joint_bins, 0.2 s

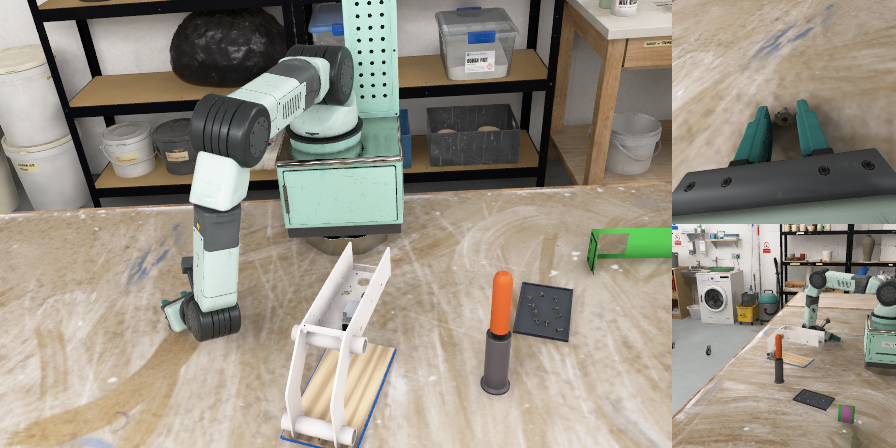R joints 17 77 -8 94 -51 64 -13, 259 -335 778, -71 -57 -42, -62 78 0, 30. Camera 1247 88 1579, -84 -8 -54, -4 100 -8

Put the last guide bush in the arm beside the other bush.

128 127 128 129 128 128 128 83
